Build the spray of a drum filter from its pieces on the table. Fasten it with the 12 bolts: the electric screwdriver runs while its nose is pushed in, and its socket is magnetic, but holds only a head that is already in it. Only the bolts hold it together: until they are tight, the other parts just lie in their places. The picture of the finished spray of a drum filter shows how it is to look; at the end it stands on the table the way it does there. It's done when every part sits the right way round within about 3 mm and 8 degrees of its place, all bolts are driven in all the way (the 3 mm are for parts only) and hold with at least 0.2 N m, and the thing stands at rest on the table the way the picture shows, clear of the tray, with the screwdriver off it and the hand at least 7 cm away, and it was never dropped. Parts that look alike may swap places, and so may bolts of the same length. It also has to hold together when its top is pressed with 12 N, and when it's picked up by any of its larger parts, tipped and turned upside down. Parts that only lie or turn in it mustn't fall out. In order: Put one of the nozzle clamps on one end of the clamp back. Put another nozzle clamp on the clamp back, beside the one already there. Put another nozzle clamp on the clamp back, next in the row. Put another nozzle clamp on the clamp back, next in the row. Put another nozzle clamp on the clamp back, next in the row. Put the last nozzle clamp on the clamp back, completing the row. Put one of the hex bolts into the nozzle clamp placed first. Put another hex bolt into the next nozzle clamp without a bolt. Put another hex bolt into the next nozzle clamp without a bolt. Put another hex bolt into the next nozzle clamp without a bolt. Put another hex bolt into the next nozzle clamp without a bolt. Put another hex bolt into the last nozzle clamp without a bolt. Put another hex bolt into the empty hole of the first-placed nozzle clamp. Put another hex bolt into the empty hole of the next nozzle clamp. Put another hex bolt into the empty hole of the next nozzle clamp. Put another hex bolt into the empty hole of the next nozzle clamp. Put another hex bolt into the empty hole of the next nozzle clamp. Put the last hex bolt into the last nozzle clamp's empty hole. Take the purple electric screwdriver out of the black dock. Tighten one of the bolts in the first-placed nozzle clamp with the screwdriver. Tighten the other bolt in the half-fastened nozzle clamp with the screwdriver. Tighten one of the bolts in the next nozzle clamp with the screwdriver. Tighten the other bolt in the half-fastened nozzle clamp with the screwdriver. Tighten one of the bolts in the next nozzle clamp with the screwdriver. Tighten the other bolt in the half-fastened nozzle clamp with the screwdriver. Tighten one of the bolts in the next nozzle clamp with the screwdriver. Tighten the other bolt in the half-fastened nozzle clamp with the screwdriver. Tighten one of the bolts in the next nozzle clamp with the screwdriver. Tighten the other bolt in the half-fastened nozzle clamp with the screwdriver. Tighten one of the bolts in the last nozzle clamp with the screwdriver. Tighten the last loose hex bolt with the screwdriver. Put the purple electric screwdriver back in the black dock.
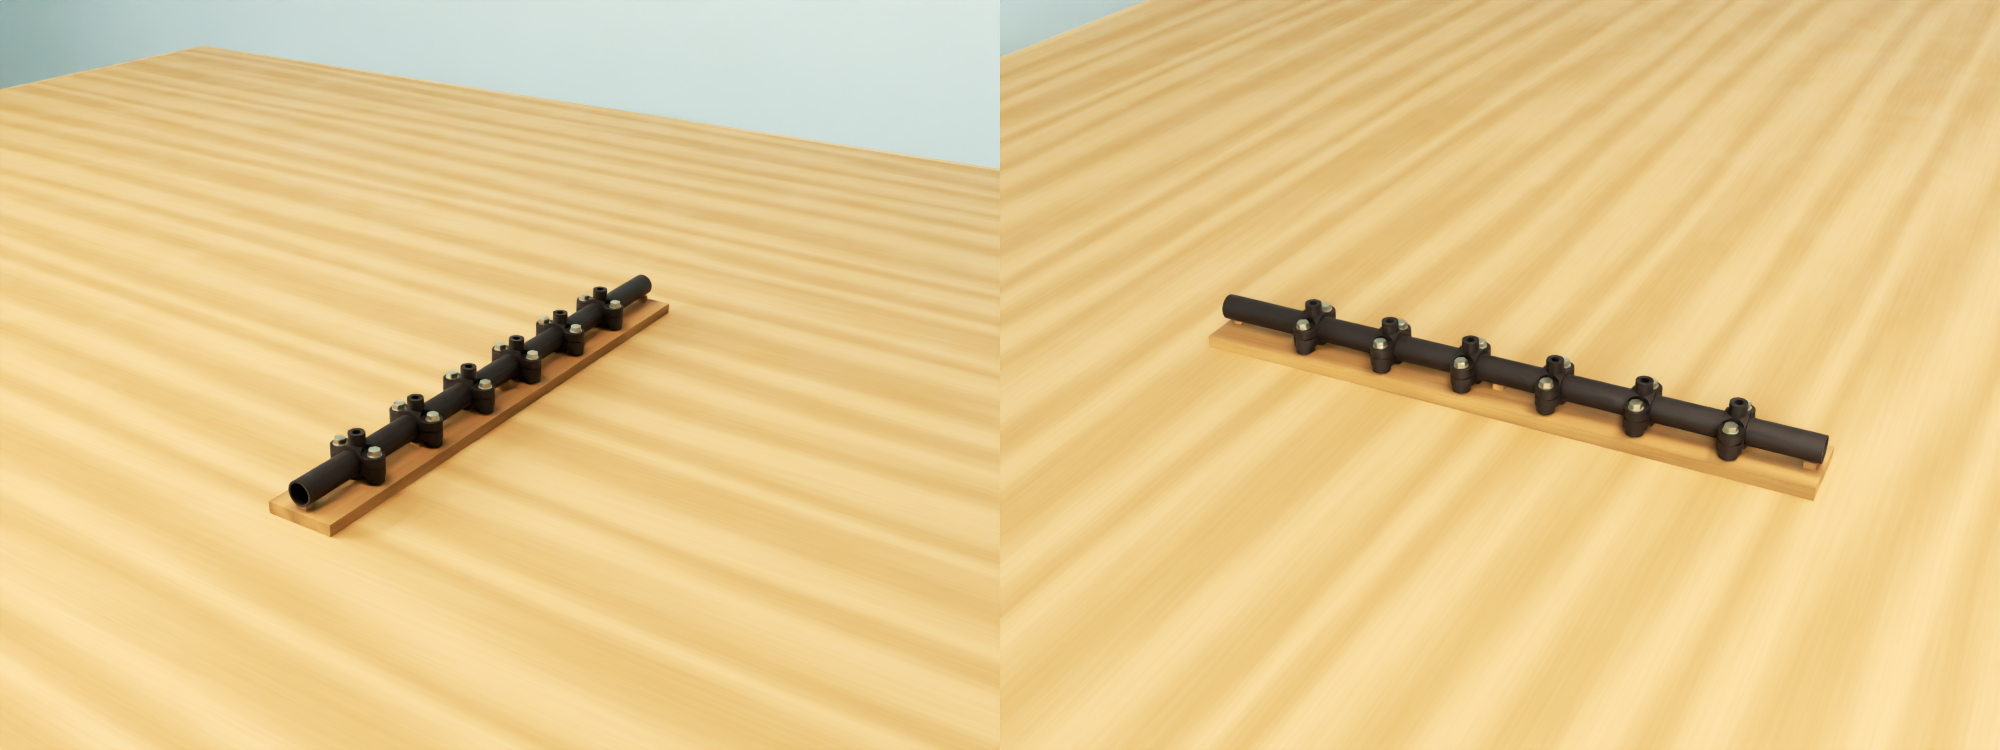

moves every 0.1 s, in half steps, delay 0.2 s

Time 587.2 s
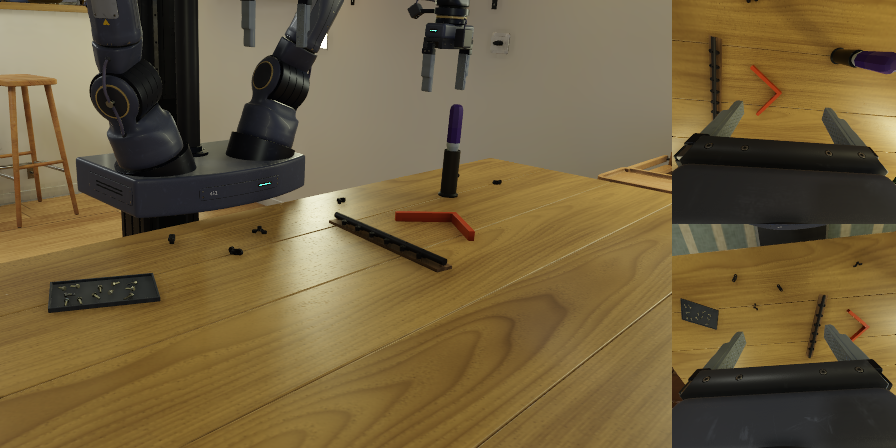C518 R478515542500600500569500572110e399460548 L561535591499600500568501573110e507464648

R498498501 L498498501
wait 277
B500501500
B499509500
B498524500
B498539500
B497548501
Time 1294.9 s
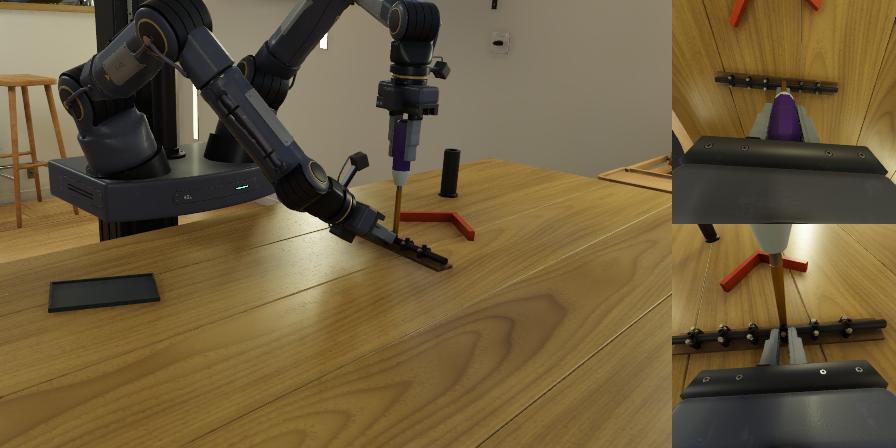C518 R532598533567553551560501420011e441507506 L535560535499600500561501421031e507479604

hold
hold
hold
hold
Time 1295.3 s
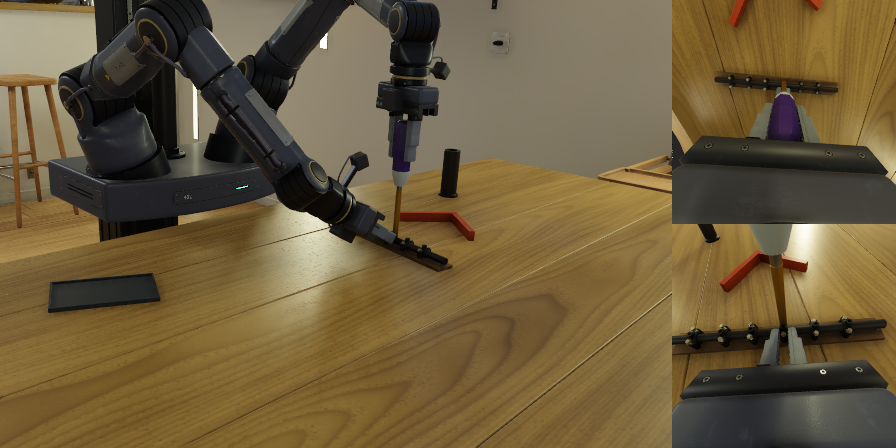C518 R532598533567553551560501420011e441507506 L535560535499600500561501421031e507479604

hold
hold
L498508501
hold
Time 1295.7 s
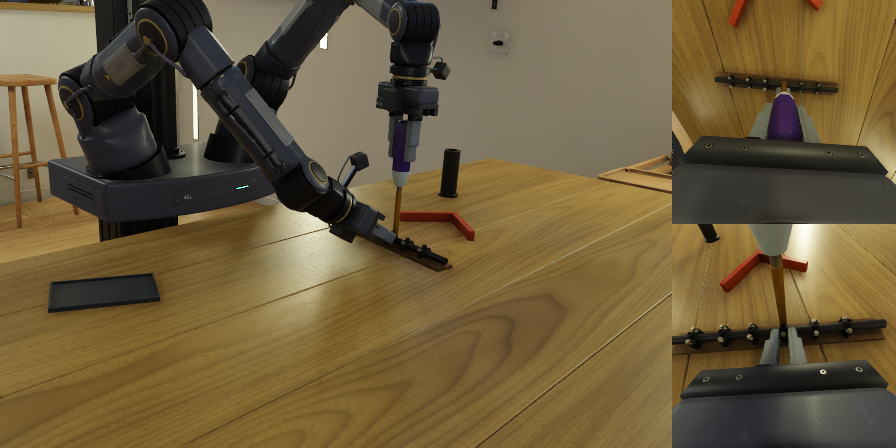C518 R532598533567553551560501420011e441507506 L535561535499600500561501421031e507479604

hold
L498508501
L498506501
hold
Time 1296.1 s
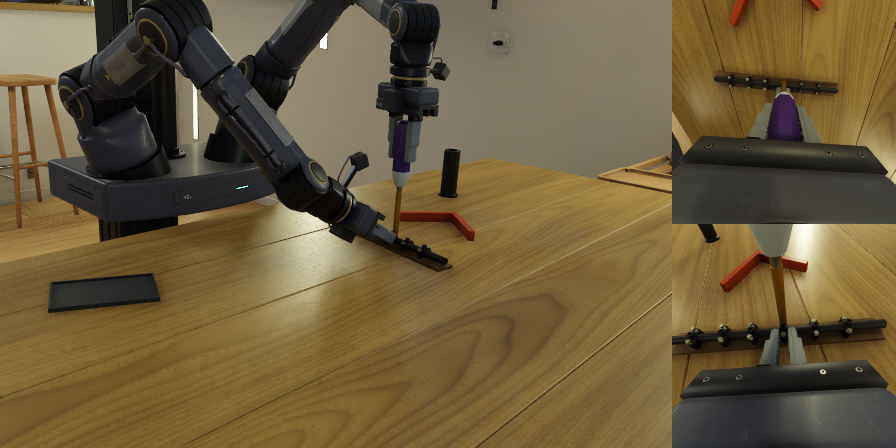C518 R532598533567553551560501420011e441507506 L535561535499600500561501421032e507479604

hold
hold
L498508501
hold
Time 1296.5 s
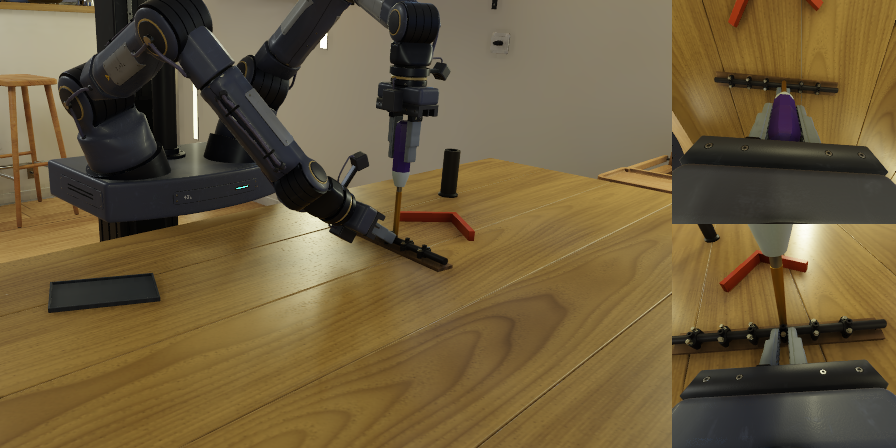C518 R532598533567553551560501420011e441507506 L535561535499600500561501421032e507479604

hold
L498506501
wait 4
Le514510505
hold
hold
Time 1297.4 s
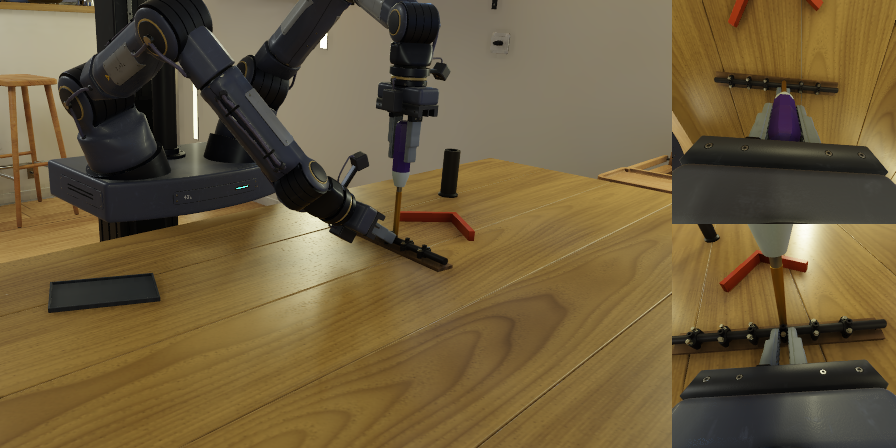C518 R532598533567553551560501420011e441507506 L534561535499600500561501421032e508480605

hold
hold
hold
hold
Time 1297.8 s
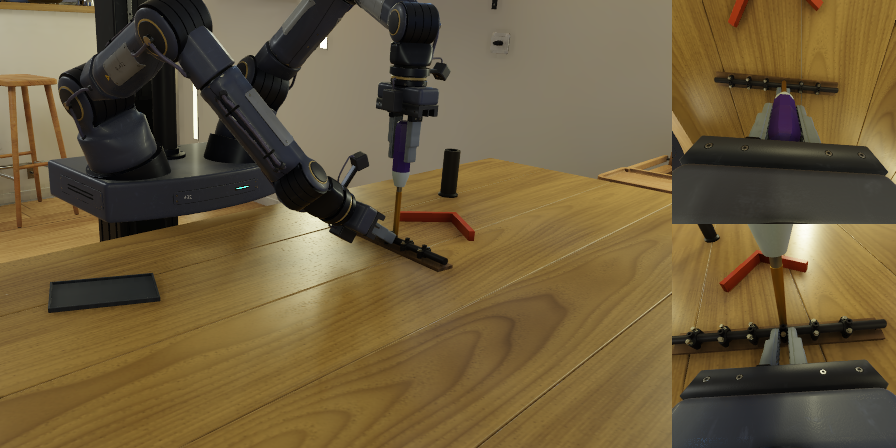C518 R532598533567553551560501420011e441507506 L535561535499600500561501421032e508480605

hold
hold
hold
hold
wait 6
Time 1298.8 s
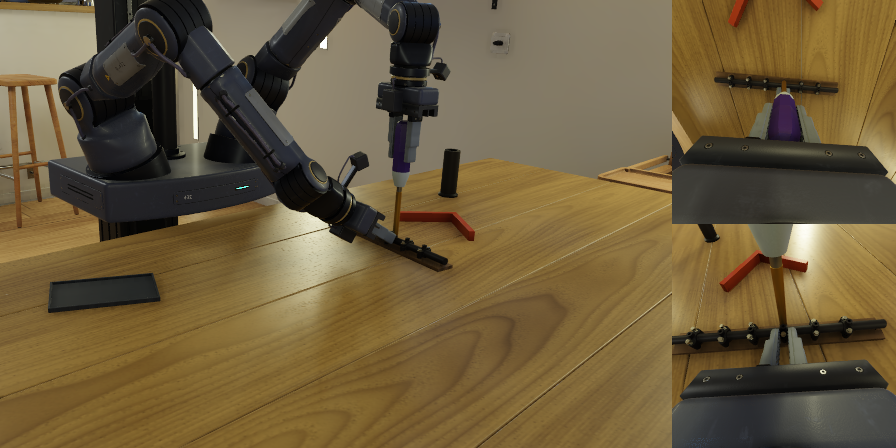C518 R532598533567553551560501420011e441507506 L535561535499600500561501421032e508480605

hold
hold
hold
hold
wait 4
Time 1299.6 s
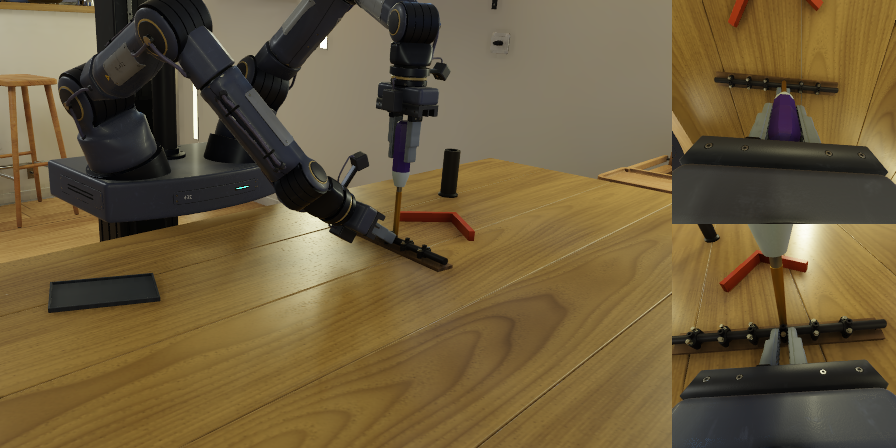C518 R532598533567553551560501420011e441507506 L535561535499600500561501421032e508480605

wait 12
L498504501
L498500501
L498490501
L498478501
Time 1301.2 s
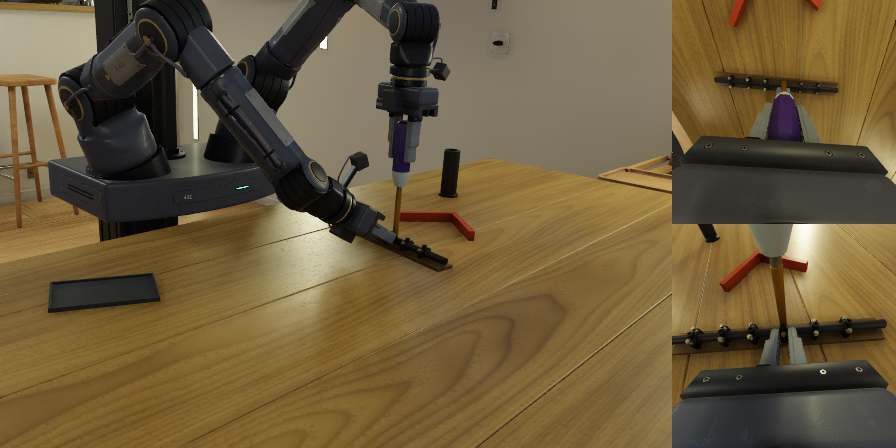C518 R532598533567553551560501420011e441507506 L535561535499600500561501421032e508480605

L498472501
R498500501498500501514 L498474501
R497498500498500501509 L497486502
L498492501
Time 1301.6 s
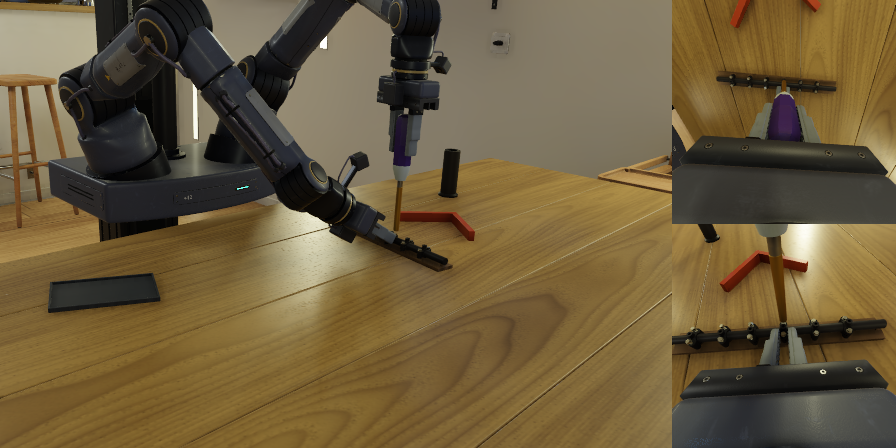C518 R532598533567553552560501420011e441507507 L535557535499600500561501421032e507479606

hold
hold
hold
hold
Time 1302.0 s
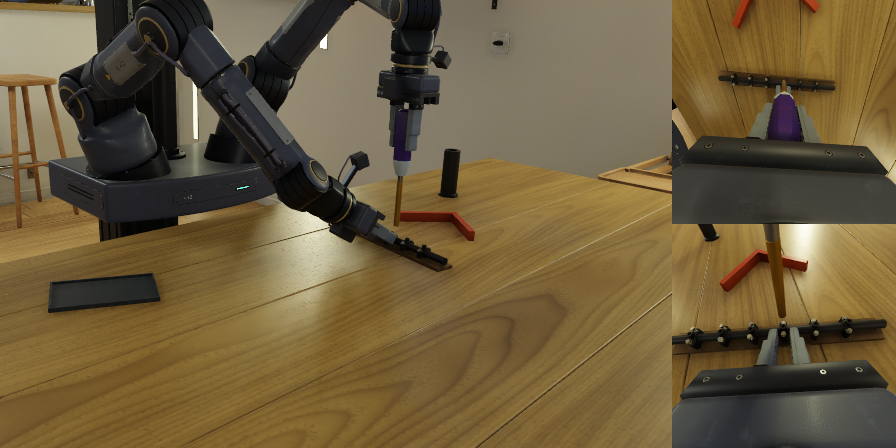C518 R532598533567554551560501420020e441506507 L535556535499600500561501421032e507479606

R496496498
R491492495
R482490494
R474486493
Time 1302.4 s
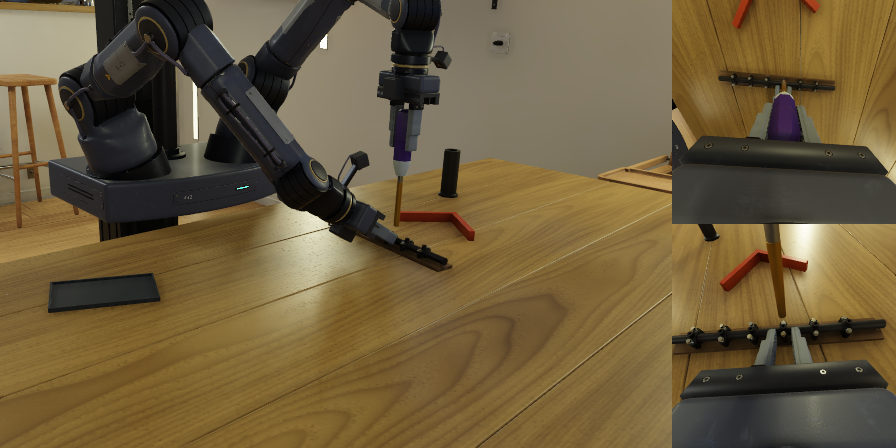C518 R531597532567554551560501420020e441506507 L535556535499600500561501421032e507479606

R467488510
R460492536
R469498545
R484504538
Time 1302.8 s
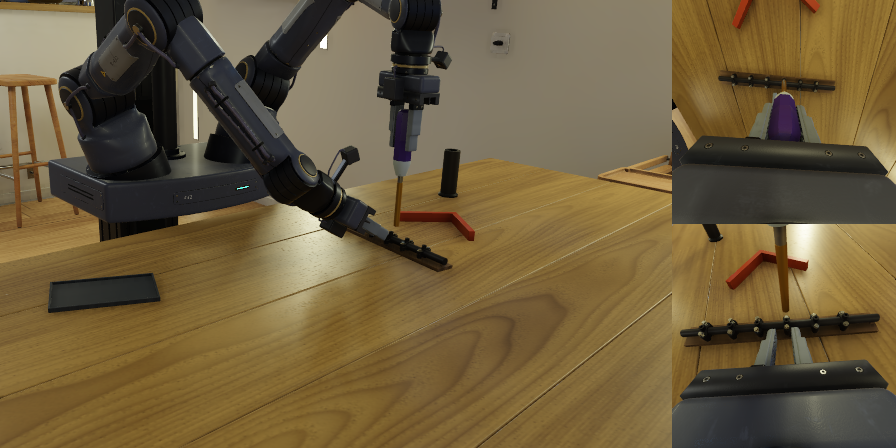C518 R525595533567554551560501420020e436502505 L535556535499600500561501421032e507479606

R500508526 L496496501
R509510518 L492496496
R511510511 L481496489
R509508508 L472496481
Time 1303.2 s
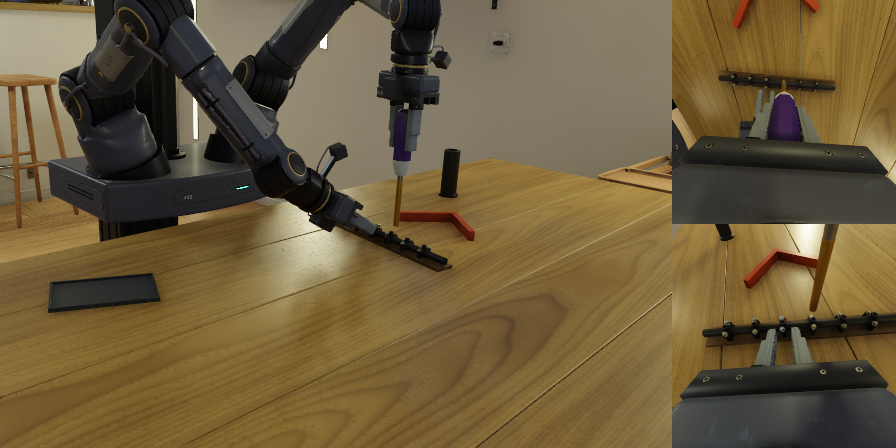C518 R523596540567554551560501420020e436503504 L534556535499600500561501421032e507479606

L474496483
L481498489
L492498496
hold
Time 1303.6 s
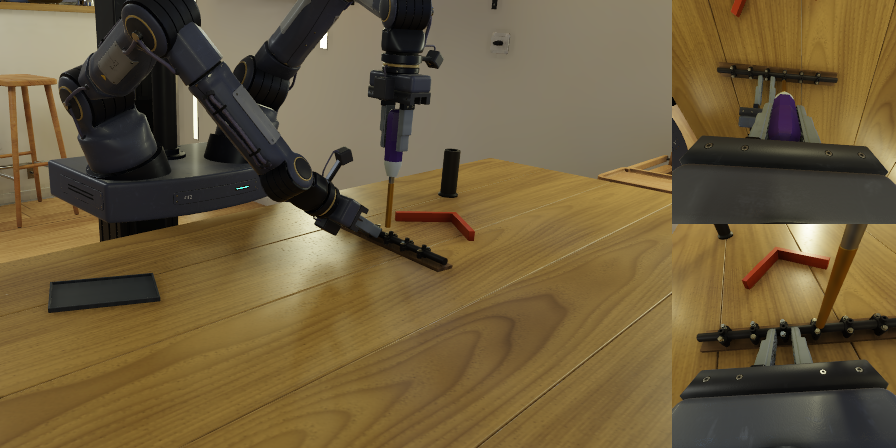C518 R525598542567554551560501420020e437505504 L529556531499600500561501421032e505479603

hold
R498498501500500500488
hold
hold
R498500501
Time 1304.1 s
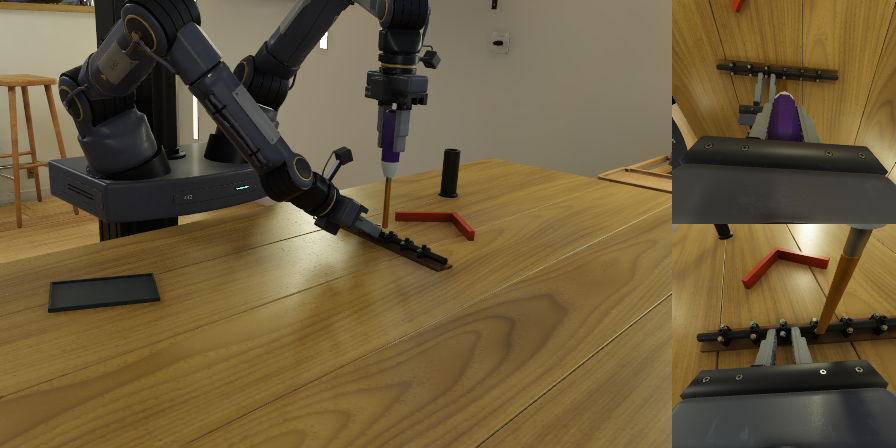C518 R525598542567554551560501420020e437505504 L529556530499600500561501421032e505479603

hold
hold
R500504503
hold
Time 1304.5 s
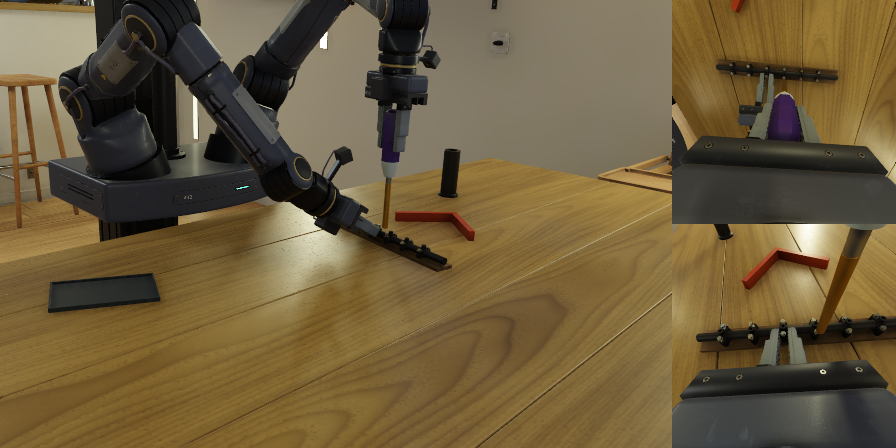C518 R525598541567554551560501420011e437505504 L529556530499600500561501421032e505479603

hold
R500504503500500500500
hold
hold
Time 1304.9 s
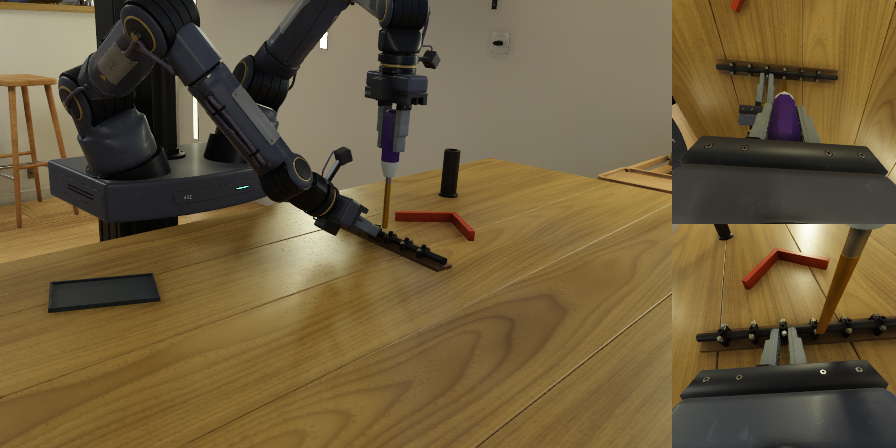C518 R525598541567553551560501420011e437505504 L529556530499600500561501421032e505479603

hold
hold
hold
hold
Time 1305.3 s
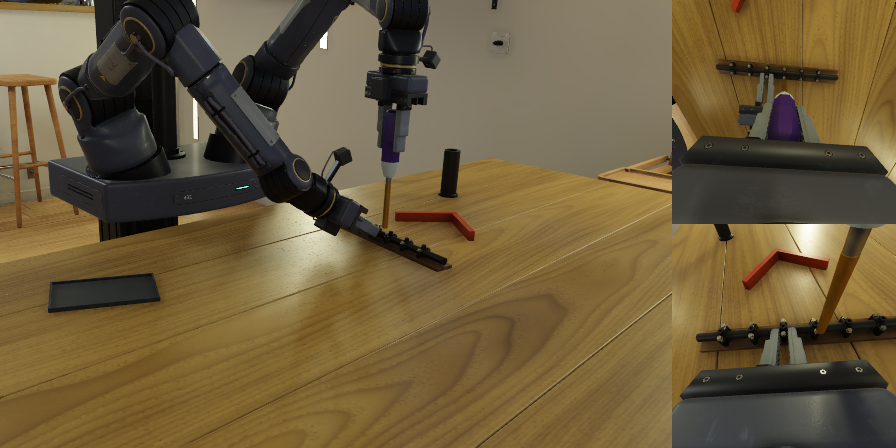C518 R525598541568553552560501420011e437505504 L529556530499600500561501421032e505479603

hold
hold
hold
hold
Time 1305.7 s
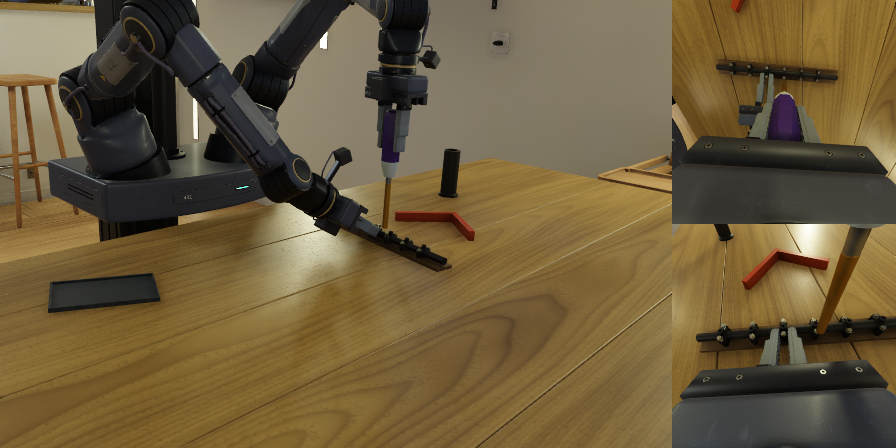C518 R525598541568553552560501420011e437505504 L529556530499600500561501421032e505479603

hold
hold
hold
hold
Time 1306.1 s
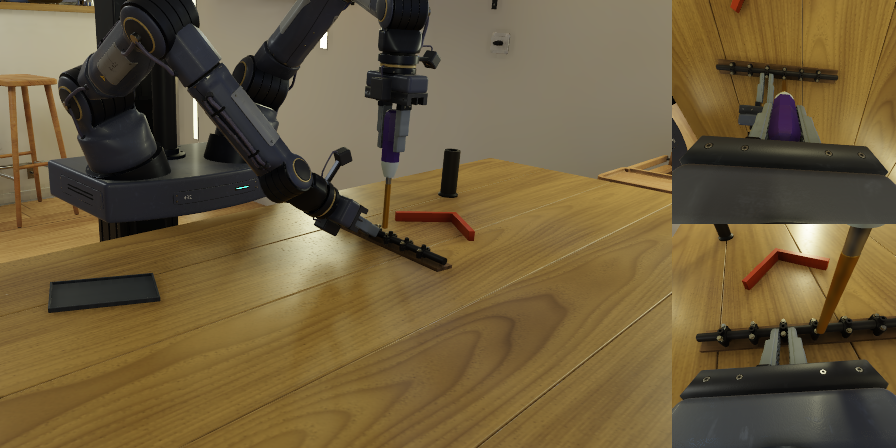C518 R525598541568553552560501420011e437505504 L529556530499600500561501421032e505479603

hold
hold
hold
hold
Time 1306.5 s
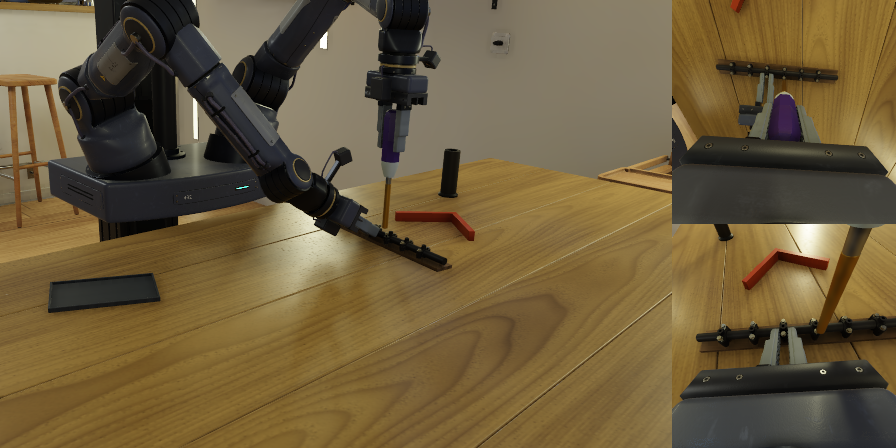C518 R525598541568553552560501420011e437505504 L529556530499600500561501421032e505479603

hold
hold
hold
hold
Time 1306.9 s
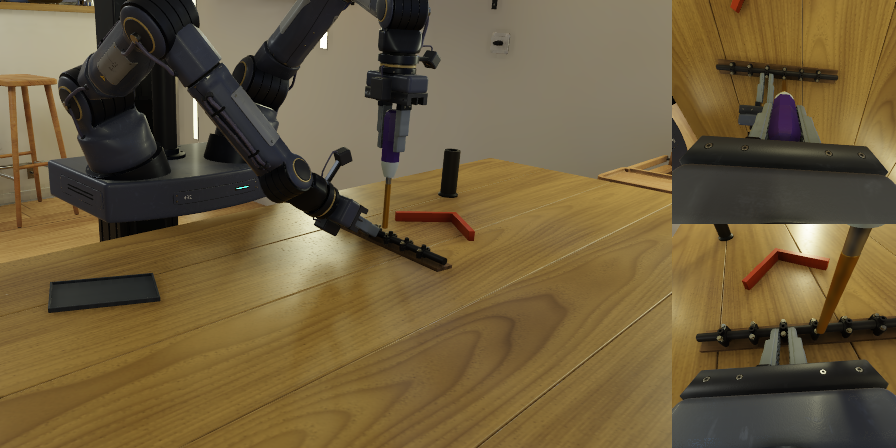C518 R525598541568553552560501420011e437505504 L529556530499600500561501421032e505479603

hold
hold
hold
hold
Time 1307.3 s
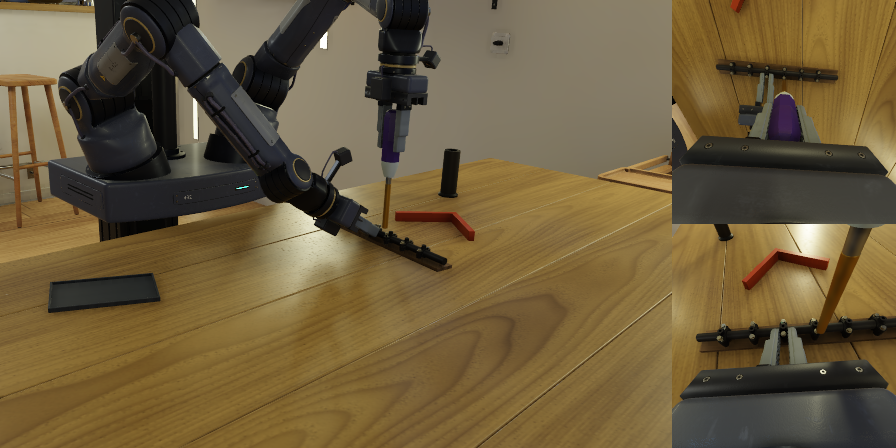C518 R525598541568553552560501420011e437505504 L529556530499600500561501421032e505479603

hold
hold
hold
hold
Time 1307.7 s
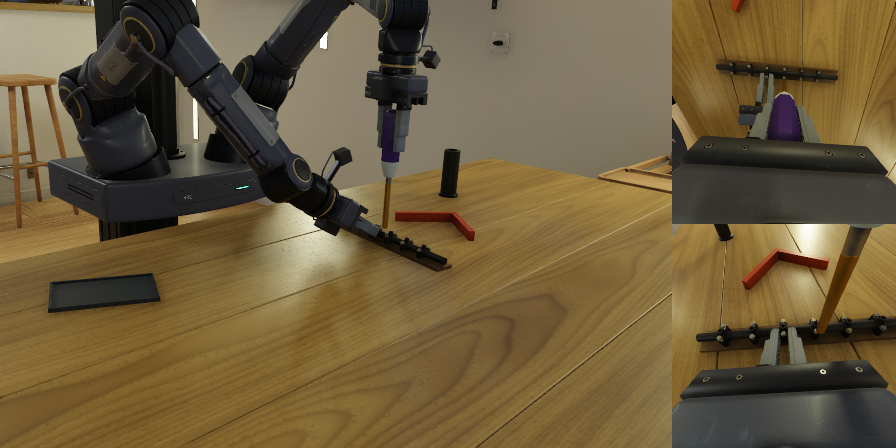C518 R525598541568553552560501420011e437505504 L529556530499600500561501421032e505479603

hold
hold
hold
hold
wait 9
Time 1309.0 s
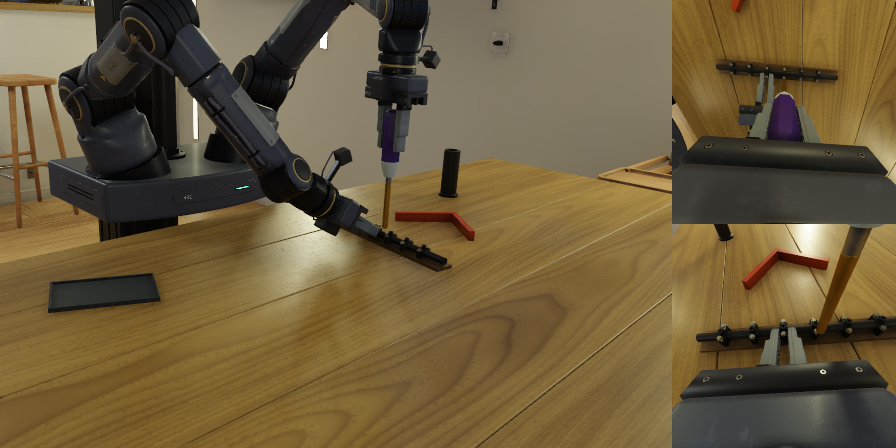C518 R525598541568553552560501420011e437505504 L529556530499600500561501421032e505479603

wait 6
L500498503
L504498505
L507500505
L505504506
L502506506
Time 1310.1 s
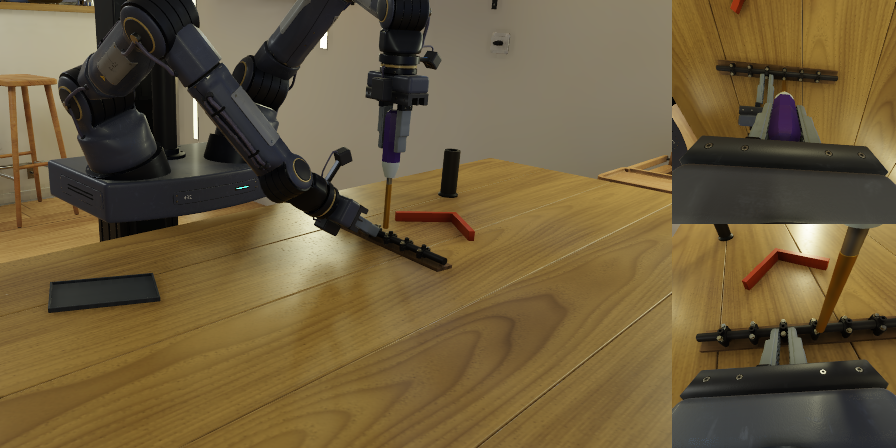C518 R525598541568553552560501420011e437505504 L530556531499600500561501421032e506479603

L501504504
L500502503
L498500501
hold
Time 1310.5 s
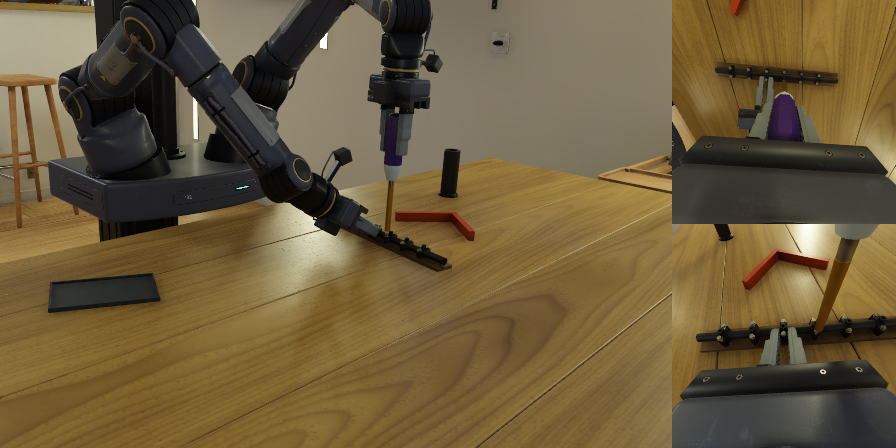C518 R525598541568553552560501420011e437505504 L530558532499600500561501421032e506479604

hold
hold
hold
hold
hold
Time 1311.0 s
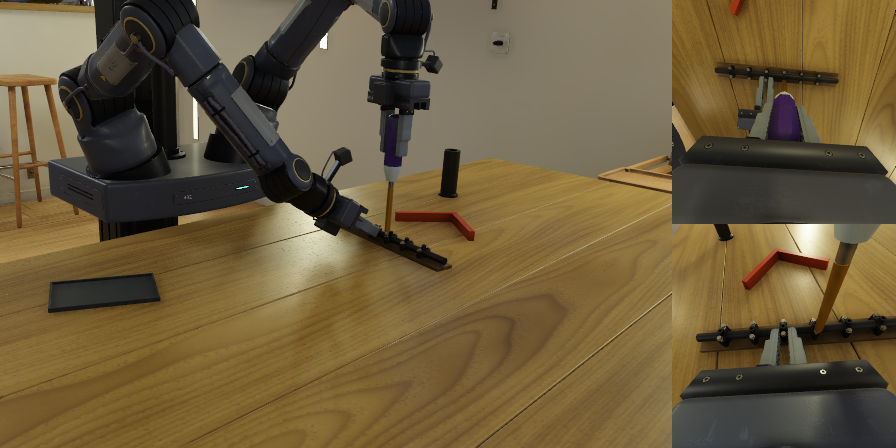C518 R525598541568553552560501420011e437505504 L530558531499600500561501421032e506479603

hold
L498498501
L498502501
L500506503
L500508503
L498510501
hold
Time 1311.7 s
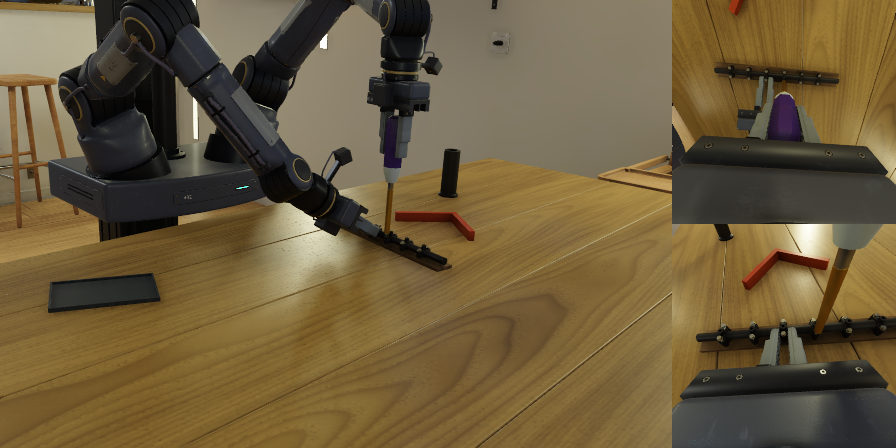C518 R525598541568553552560501420011e437505504 L530558532499600500561501421032e506480603

hold
hold
hold
hold
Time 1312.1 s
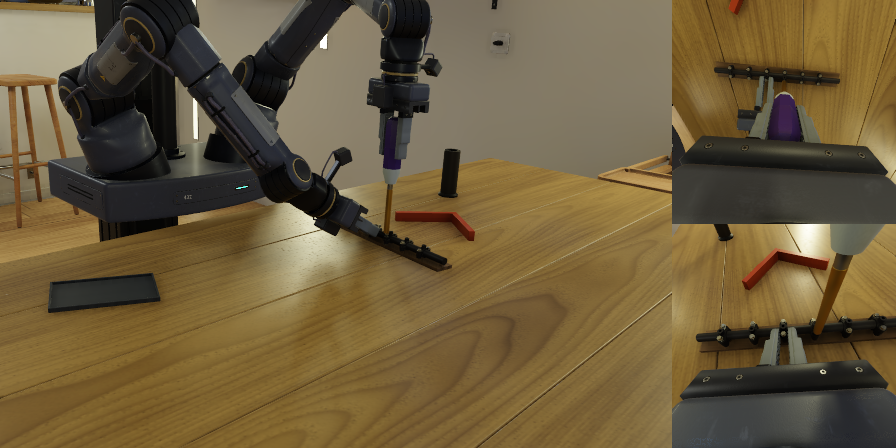C518 R525598541568553551560501420011e437505504 L530559532499600500561501421032e506480603

hold
L498506501
hold
hold
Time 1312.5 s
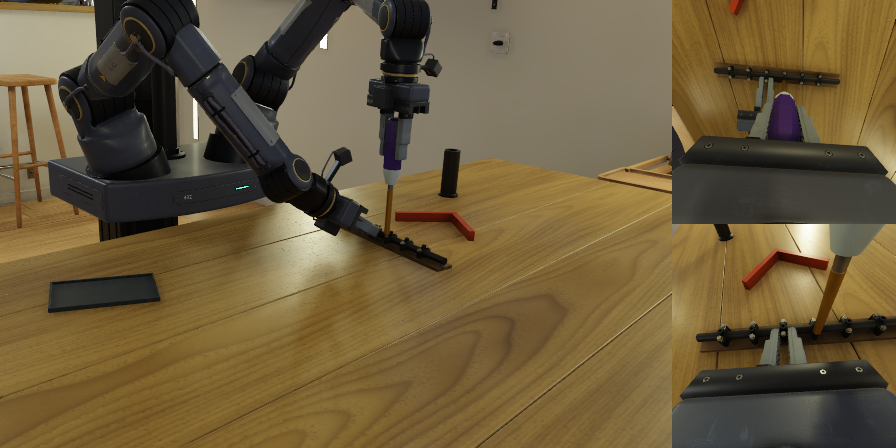C518 R525598541568553552560501420011e437505504 L530559532499600500561501421031e506480603

hold
L498506501
hold
hold
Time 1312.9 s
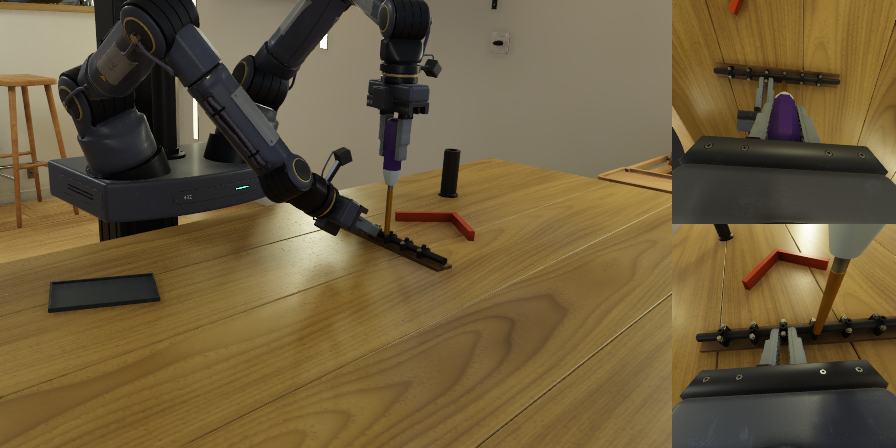C518 R525598541568553552560501420011e437505504 L530560532499600500561501421031e506480603

hold
L498506501
hold
hold
